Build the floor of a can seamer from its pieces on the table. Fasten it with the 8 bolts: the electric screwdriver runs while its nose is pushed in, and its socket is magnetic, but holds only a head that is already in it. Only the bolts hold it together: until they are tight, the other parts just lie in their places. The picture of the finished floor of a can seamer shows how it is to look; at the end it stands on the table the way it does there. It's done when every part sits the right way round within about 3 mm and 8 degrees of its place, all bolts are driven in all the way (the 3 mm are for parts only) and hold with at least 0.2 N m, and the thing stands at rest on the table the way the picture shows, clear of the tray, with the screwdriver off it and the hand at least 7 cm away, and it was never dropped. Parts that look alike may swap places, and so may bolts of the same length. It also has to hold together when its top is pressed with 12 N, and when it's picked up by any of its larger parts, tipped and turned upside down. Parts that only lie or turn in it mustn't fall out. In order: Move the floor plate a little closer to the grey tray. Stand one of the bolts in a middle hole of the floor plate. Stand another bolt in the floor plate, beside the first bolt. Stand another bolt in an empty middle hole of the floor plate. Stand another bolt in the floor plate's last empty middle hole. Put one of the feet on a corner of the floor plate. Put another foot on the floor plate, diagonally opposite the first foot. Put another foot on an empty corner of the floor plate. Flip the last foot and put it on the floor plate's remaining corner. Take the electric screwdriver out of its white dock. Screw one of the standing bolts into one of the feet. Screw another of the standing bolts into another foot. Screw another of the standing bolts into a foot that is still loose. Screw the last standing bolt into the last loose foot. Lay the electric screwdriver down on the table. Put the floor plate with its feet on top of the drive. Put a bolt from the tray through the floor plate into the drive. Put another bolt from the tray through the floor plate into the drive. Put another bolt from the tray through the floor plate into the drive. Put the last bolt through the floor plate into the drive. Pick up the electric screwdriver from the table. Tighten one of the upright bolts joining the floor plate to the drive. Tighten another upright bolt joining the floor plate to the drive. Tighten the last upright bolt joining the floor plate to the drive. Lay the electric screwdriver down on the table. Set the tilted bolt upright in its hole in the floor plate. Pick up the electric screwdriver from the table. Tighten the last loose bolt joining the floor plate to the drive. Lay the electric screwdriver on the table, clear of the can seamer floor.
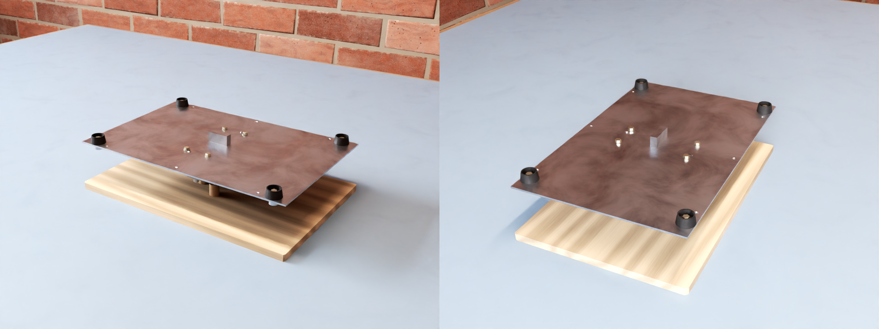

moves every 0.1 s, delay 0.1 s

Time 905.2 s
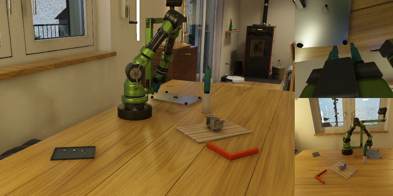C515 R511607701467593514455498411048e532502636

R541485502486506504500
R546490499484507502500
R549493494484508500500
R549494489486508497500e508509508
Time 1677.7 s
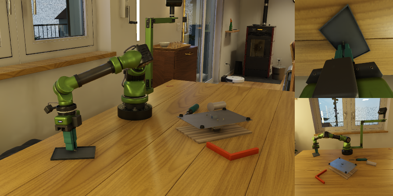C515 R434615514507600498471500404010e496535551

R500503500
hold
R500501500500500500490
hold
hold
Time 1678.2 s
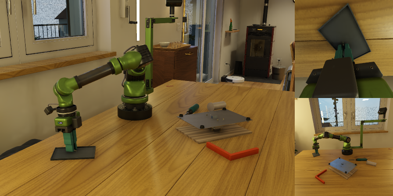C515 R434616514507600497471500404010e496536550

hold
hold
hold
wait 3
Re489481507
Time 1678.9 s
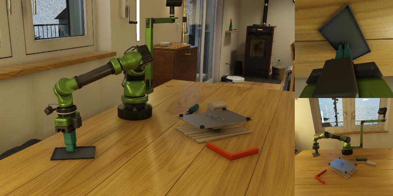C515 R434616514507600497471500404006e496536550

hold
hold
hold
hold
hold
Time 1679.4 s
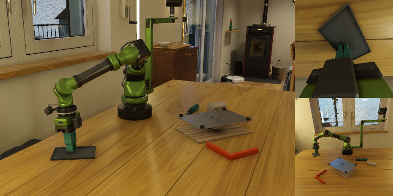C515 R434616514507600498471500404006e494531552

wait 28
R500494500
R501485500
R502476500
R504470500500498499500
R512472498500492498500
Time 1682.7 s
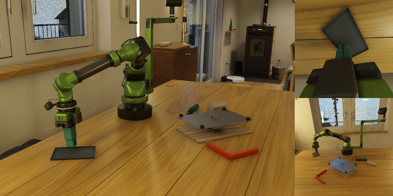C515 R435610514507600497471499404006e494528554

R521478496499486496500
R526484495498483495500
R527489495497482495500
R527491496497482495500
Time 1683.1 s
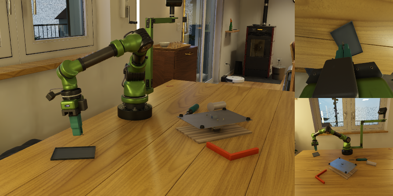C515 R443600513512599497489499401006e496521558

R528492497497483494500
R528492498497483494500
R528493498497483495500
R527492499497483495500
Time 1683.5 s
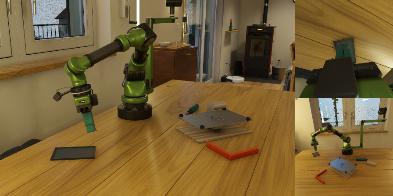C515 R455596512521598497516494401006e499516562

R527492500497482495500
R527492500496483495500
R527492501496483495500
R527492501495483494500
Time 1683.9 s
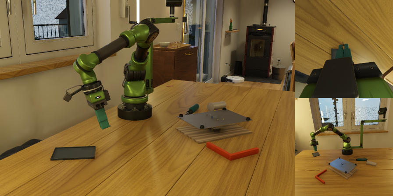C515 R467593511528596499540487409006e502513566

R527492502495483494500
R527492502496483495500
R526492502496483495500
R526492503495483494500
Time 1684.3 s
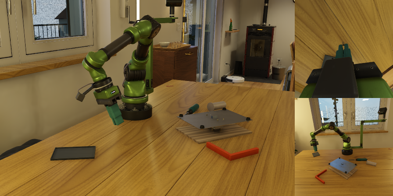C515 R479589512536593501561477424006e503509570

R527493504494483494500
R526494505494484495500e507495508
R526494506495484494500
R526494507495484494500
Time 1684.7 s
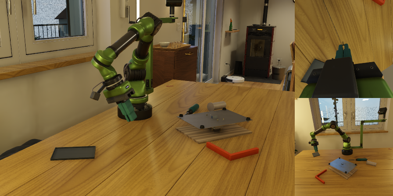C515 R491586514543590503576465445006e505506573

R526495506494484494500
R525495507494484494500
R525495508494483494500
R525496508494484494500
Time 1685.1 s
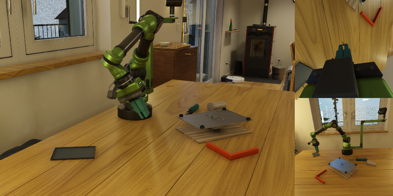C515 R503584517550586507583454468006e507504577

R524496508493484493500
R525496509493484493500
R525496510493485493500
R524496510493485493500
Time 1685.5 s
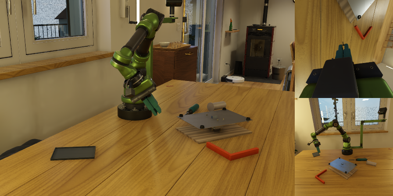C515 R514582521556582512583444495006e508502580

R523496510493485493500
R523496511493485493500
R523496512493485493500
R523497513493485493500
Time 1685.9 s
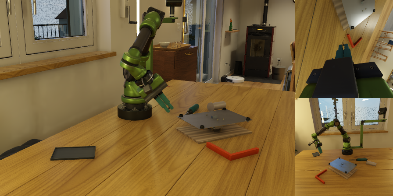C515 R524580526561577517575436520006e508500583

R522499514492485493500
R521499514492485492500
R521499514493485492500
R520500514493486492500
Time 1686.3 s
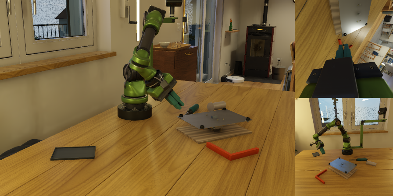C515 R534579532565572523560433544006e509499585

R520500515492486491500
R520500516492486491500
R519501517492486492500
R518501516492486491500e507500504
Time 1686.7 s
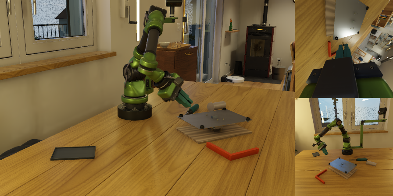C515 R543579538569567529539433563006e510499587

R518501517492486491500
R518501517492486491500
R518501517492487491500
R517501518492487490500
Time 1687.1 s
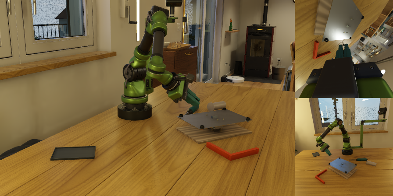C515 R551580546570561536515438577006e513499588

R516501519492487490500
R516501518492487490500
R516501517491488489500
R515502519491488489500
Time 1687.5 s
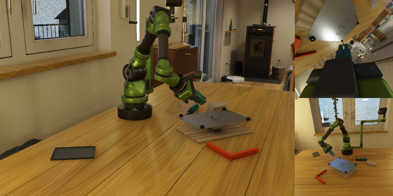C515 R559580554571556543490448585006e515499590

R514502519492488489500
R513502520492488489500
R512503521492488489500
R512503521492488489500
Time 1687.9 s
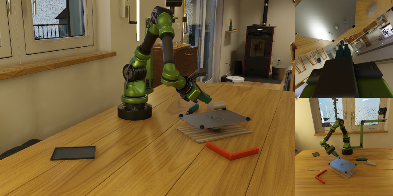C515 R565581563572549549466464587006e516499591

R512503521492488489500
R511505521492489488500
R510507521492489488500
R509508519493490489500
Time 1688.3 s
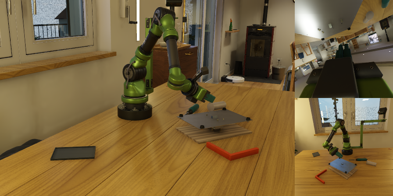C515 R570583572571543556446482582006e519500591

R508510517494491490500
R505516512496494493500
R502521507498497497500
R501519503499499499500
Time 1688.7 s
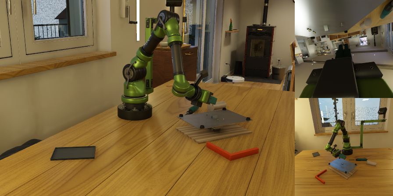C515 R573588579569538562434498575006e524504590

R500515500e511510496
R500509499
hold
R500500500
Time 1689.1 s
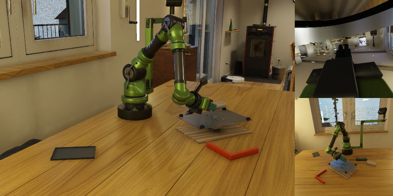C515 R574595580569538562433499574006e528508587

hold
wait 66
R500501500
R500503500500500499500
R500504500
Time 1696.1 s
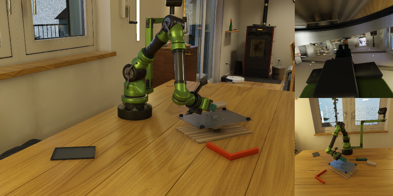C515 R574595580569538562433500574006e528508587

R499505500
R500505500
R500504500
R500502500499500500500
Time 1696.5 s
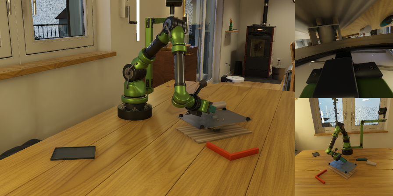C515 R574597580569538562433500574006e529510586

R500502500
hold
R500501500
R500501500
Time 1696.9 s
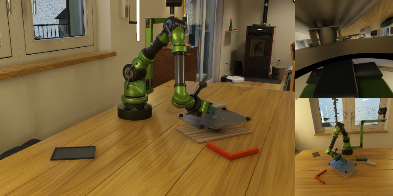C515 R573598580569538562433501574006e529510586

R499501500
R500501499
hold
R501502500
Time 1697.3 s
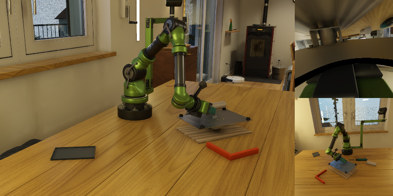C515 R573598580569538562433501574006e530510586

R500502501
R500502501
R499502501
hold
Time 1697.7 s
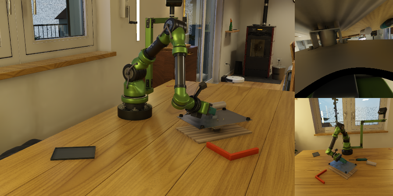C515 R574599580569538561433501574006e530511586

R499501500
R499502500
R500502500
hold
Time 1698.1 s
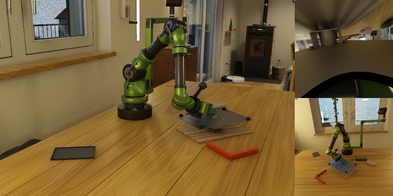C515 R574599580569538562433501574006e530511585

hold
R499502501
hold
R499501500
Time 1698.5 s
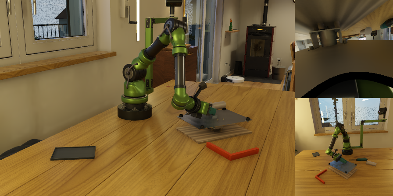C515 R574599580569538561433501575006e530511585

hold
hold
hold
hold
Re478494485
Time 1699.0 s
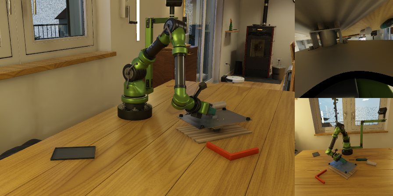C515 R574599580569538562433501574006e530511585

hold
hold
hold
hold
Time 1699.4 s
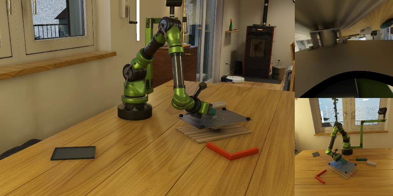C515 R574599580569538562433501574006e524509582

hold
hold
hold
hold
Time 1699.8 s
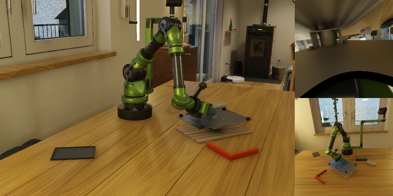C515 R574599580569538562433501574006e524509582

hold
hold
hold
R499501500500500500515
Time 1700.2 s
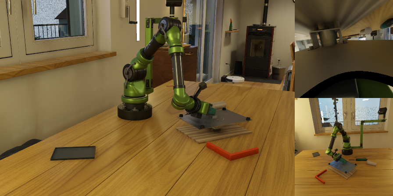C515 R574599580569538562433501574006e524509582

R499501500500500500511
hold
hold
R500500500
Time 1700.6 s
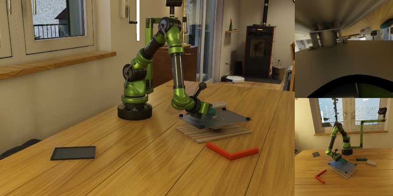C515 R573599580569538562433501574017e524510581

hold
hold
hold
hold
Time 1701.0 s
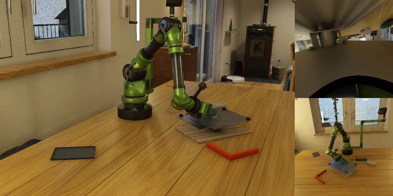C515 R573599580569538562433501574017e524510582

hold
hold
hold
hold
